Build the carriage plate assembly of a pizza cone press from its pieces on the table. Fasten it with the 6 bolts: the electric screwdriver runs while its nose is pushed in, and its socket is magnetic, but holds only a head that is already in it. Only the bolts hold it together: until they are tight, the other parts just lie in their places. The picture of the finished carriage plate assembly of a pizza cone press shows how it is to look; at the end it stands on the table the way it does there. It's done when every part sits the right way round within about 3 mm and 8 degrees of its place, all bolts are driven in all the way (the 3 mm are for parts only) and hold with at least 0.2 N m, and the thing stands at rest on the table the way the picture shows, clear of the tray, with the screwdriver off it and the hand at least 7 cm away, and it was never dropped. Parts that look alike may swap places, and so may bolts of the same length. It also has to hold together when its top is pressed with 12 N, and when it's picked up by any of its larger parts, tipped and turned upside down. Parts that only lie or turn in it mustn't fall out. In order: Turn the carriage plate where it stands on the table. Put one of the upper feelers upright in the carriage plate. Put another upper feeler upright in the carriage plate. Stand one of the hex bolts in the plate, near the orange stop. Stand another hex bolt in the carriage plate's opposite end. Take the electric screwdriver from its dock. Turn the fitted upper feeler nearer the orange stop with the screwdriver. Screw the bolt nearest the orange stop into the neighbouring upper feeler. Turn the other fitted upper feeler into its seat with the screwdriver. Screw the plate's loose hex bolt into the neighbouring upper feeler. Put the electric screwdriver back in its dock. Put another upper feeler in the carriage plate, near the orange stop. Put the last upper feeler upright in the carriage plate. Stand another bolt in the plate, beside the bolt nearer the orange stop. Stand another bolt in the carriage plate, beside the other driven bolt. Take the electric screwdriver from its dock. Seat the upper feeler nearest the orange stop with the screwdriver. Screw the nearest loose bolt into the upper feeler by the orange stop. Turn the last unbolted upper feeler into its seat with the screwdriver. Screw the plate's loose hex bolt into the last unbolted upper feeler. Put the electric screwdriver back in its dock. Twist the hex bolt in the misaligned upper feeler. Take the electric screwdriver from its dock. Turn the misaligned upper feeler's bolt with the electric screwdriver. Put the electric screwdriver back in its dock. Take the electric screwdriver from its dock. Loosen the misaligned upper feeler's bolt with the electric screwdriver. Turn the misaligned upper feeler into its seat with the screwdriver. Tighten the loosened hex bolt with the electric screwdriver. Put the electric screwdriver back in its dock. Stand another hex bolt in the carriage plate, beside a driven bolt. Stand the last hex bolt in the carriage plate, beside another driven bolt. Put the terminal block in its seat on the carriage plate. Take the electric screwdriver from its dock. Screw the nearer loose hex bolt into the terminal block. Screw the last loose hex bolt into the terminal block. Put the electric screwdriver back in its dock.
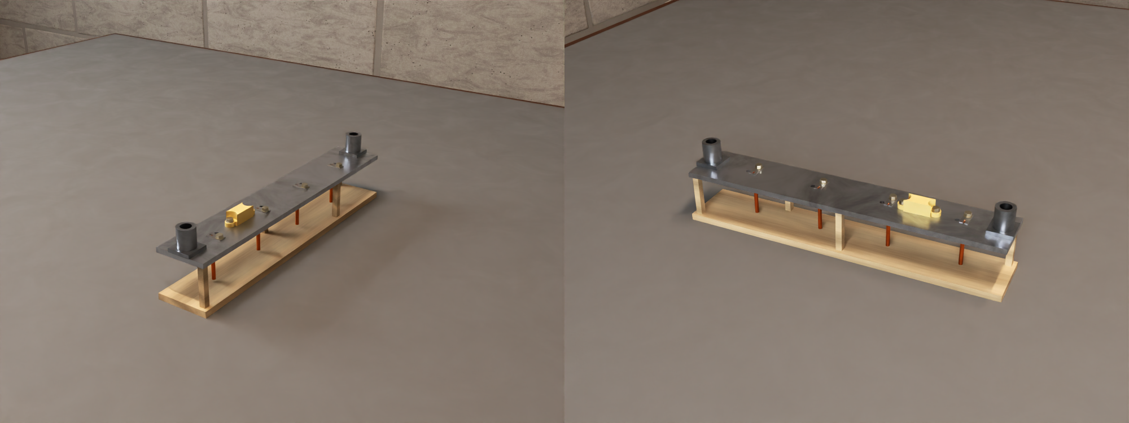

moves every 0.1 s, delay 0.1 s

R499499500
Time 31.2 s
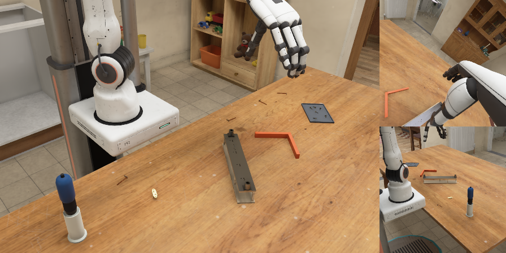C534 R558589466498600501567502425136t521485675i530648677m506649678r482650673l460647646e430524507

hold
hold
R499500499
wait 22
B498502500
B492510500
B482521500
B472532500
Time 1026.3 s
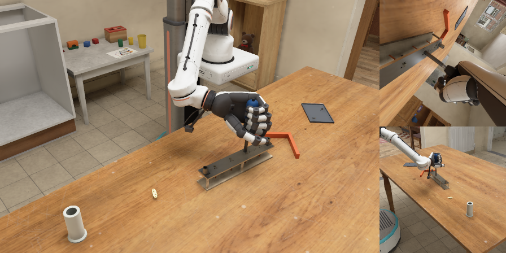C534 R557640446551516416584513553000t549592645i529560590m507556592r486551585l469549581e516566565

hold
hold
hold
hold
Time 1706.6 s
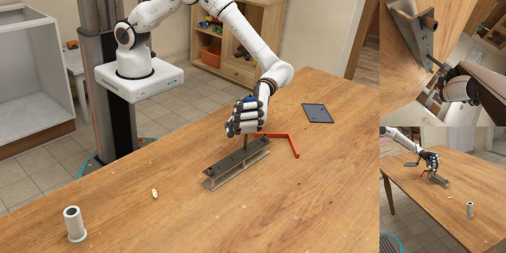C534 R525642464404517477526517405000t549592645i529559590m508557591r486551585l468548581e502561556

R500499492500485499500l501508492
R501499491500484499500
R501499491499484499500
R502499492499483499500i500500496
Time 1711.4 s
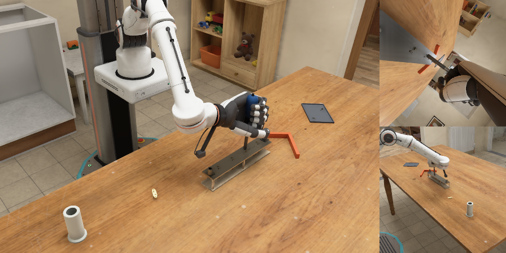C534 R567642464597516482515518597000t549592645i529560590m508557590r486551585l468548581e468566523

R502498510500483500500r499511496
R501498510500485500500l501507492
R501499506500491499500l501508491
R501499502500497500500
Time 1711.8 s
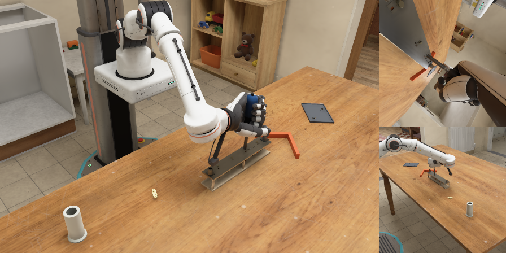C534 R567642469599516504493518598000t549592645i529560590m508557590r486551585l468548581e472578518

hold
hold
hold
Rl501507492
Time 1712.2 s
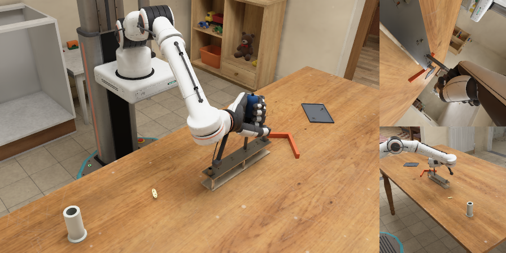C534 R567642470598516510487518598000t549592645i529560590m508557590r486551585l468548581e473580517

Rl501508491
hold
Ri500499496
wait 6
R499498501l502508491
R499497501l501508491
R499496501
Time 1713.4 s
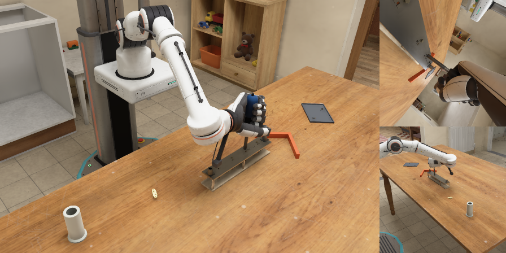C534 R567642470598516510487518598000t549592645i529560590m508557590r486551585l468548581e473580517

R499494501l501507491
R499493500500503501500l501508491
R499495497500509501500
R498497494500513501500
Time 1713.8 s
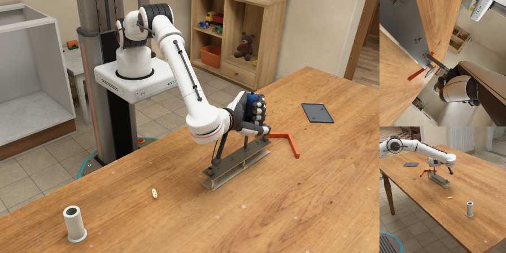C534 R567640470599515508489518598000t549592645i529560590m508557590r486551585l468548581e472578518

R496498493500514501500l501507492
R496498493500514502500l501508491
R496498493500514502500l501507492
R497498493500514502500i500499495
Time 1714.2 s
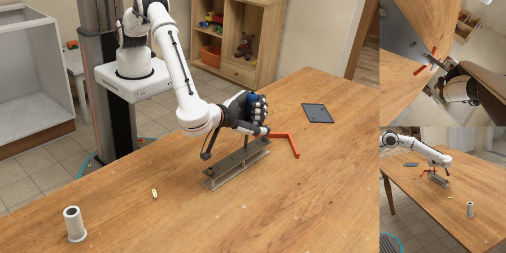C534 R567640465598515488509518598000t549592645i529560590m508557590r486551585l468548581e469568522

R497498494500515502500
R496498494501515501500
R494497495501514501500
R494498495500514501500
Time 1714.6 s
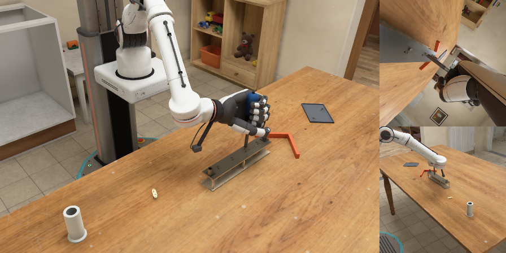C534 R566640461593515466531517593000t549592645i529560590m508557590r486551585l468548581e466559527

R495498495500514501500
R495499495501514502500
R494498495501514502500i500499496
R493498496500514501500
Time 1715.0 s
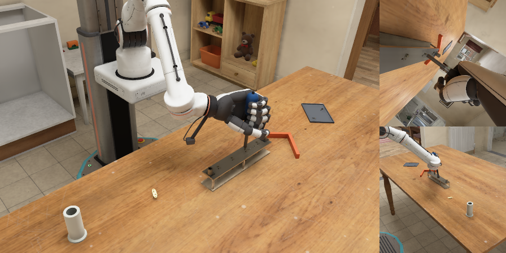C534 R563640457584516447550518585000t549592645i530559590m508557590r486551585l468548581e465552533

R493498496500514501500
R493498496501514501500r498511496
R494498496501515500500
R494498497501515500500i499499496
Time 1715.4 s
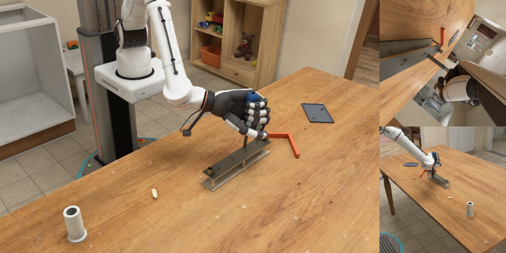C534 R560640453570516431567518572000t549592645i530559590m508557590r486551585l468548581e464546539

R493498498501514501500m499509496
R492497498500514501500
R493498498500514501500
R493499499501515500500
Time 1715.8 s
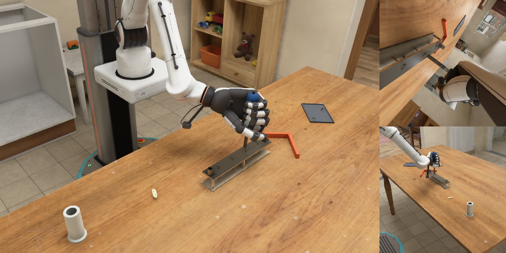C534 R557640450553516417581518556000t549592645i529559590m508557590r486551585l468548581e464542545

R492498499501515500500
R491498499501514500500m499510497
R492497499500514500500l502507491
R492497500500515501500
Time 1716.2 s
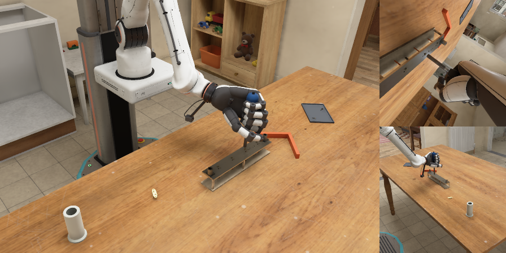C534 R553640449536517408590517539000t549592645i529559590m508557590r486551585l468548581e466539550

R492498501500515500500
R492498502501514500500
R492499501501514500500
R492499501500515500500
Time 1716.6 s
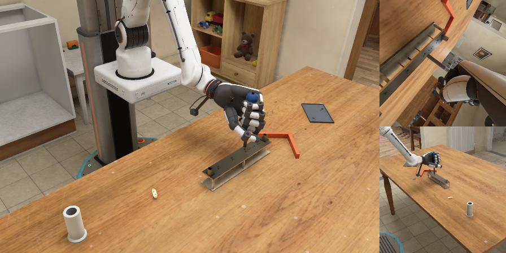C534 R548640448513517402597518516000t549592645i529559590m508557590r486551585l468548581e468537555

R491499502500515500500
R492498503500515500500
R493497503500515500500
R494497503500515500500
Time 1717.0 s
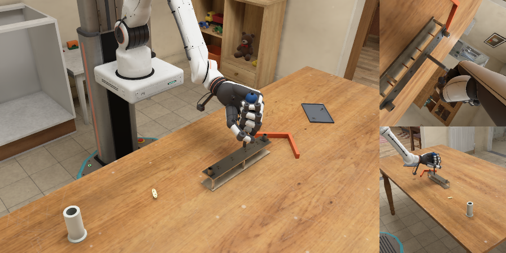C534 R543640448492517402598518495000t549592645i529559590m508557590r486551585l468548581e471537558

R494497503500515500500
R493497503500515500500
R493498504500515500500i500499497
R494498504500515499500
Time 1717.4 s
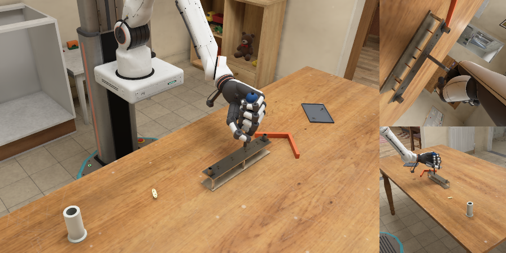C534 R539640449471517406595518474000t549592645i529559590m508557590r486551585l468548581e476537561

R494498505500515499500
R494497505500515500500r499511496l501507492
R494497506500515500500
R494497506500515500500
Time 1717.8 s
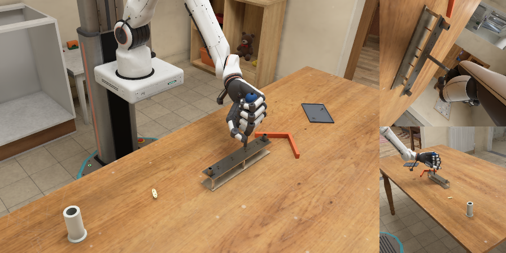C534 R535640451451518415587518454000t549592645i530559590m508557590r486551585l468548581e481540562

R494497506500515500500i499500497
R495497506500515500500
R495496506500515500500
R496497506500515500500
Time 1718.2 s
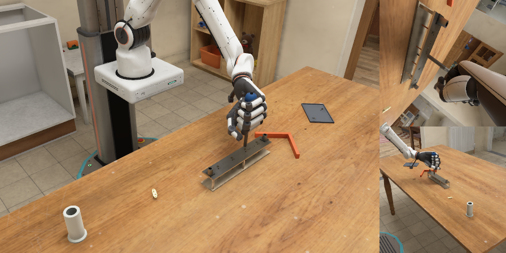C534 R531640454436518425577518438000t549592645i529560590m508557590r486551585l468548581e487543562

R496497506500515499500
R497498507500515499500
R497498507499515500500
R497498507499515500500i500499496
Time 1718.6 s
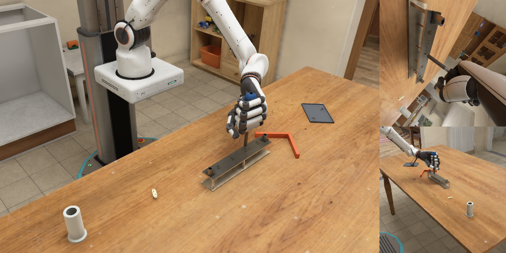C534 R528640458420518443559518422000t549592645i529560590m508557590r486551585l468548581e492547561

R497497507500516500500m499510498
R498497507500516500500
R498498507499515500500
R499498508499514500500
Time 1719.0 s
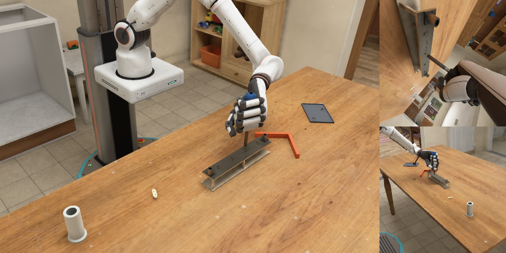C534 R526640462409518463540519410000t549592645i529560590m508557591r486551585l468548581e498554559

R499498508500515500500
R500497507500515500500
R500498506500514500500m499509497
R500498505499512500500
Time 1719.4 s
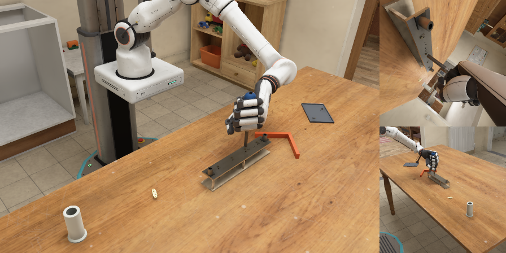C534 R525640466403518483520519404000t549592645i529560590m508557591r486551585l468548581e503562556

R500498504499509500500
R500498502500506500500
hold
hold
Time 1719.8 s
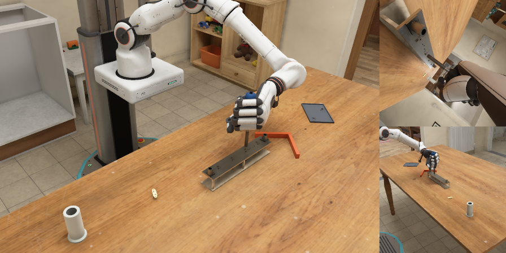C534 R525640469402518496508518402000t549592645i529560590m508557591r486551585l468548581e506568553

hold
hold
hold
Rr498510496
hold
hold
hold
Rm499509496
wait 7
R498499500
R497500500499500499500r499511496
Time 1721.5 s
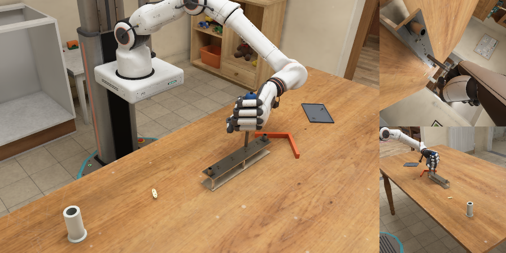C534 R525640469401517497506519402000t549592645i529559590m508557590r486551585l468548581e506569553

R497501500m499509497
R497502500
hold
R498500500
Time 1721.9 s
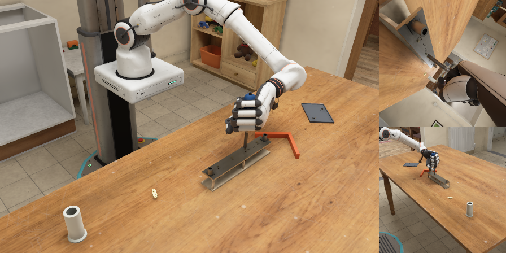C534 R525641469401517497506518402000t549592645i529559590m508557590r486551585l468548581e506569553

hold
R499499500
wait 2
R500499500
Rm499510497
R500500500
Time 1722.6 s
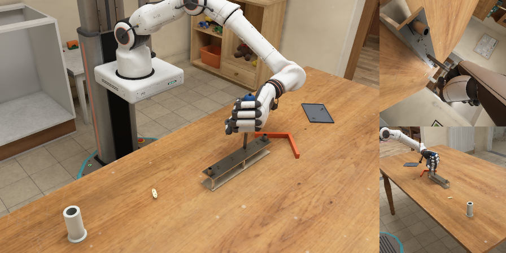C534 R525641469401517497506518402000t549592645i529559590m508557590r486551585l468548581e506569553

hold
hold
R499500499
hold
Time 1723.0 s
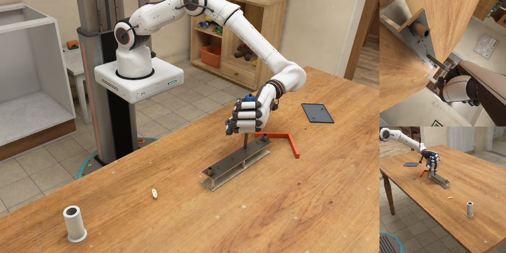C534 R525642469401517497506518402000t549592645i529559590m508557590r486551585l468548581e507569552

R499500500r498511496
R499500501
hold
hold
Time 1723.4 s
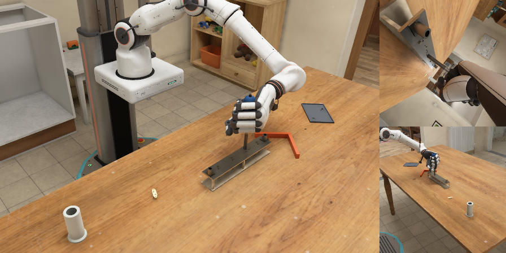C534 R525642469401517497506518402000t549592645i529559590m508557590r486551585l468548581e507569552

hold
R499499500
R499500500
R499500499l501507491
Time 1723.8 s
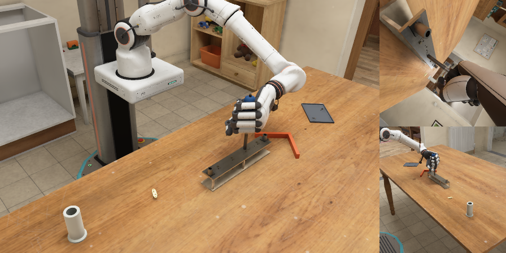C534 R525642469401517497506518402000t549592645i529559590m508557590r486551585l468548581e507569552

hold
R499500500
hold
R499499499500498500500
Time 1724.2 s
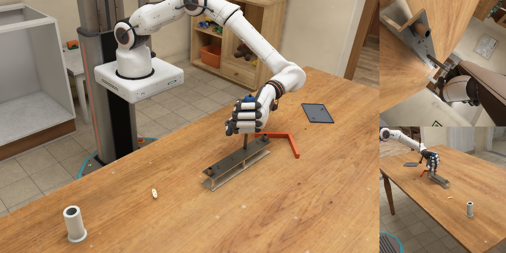C534 R525642468402517497506518402000t549592645i529559590m508557590r486551585l468548581e507569552

R499499497500495500500
R499499497499493499500
R499499497499493499500
R499499496500493500500
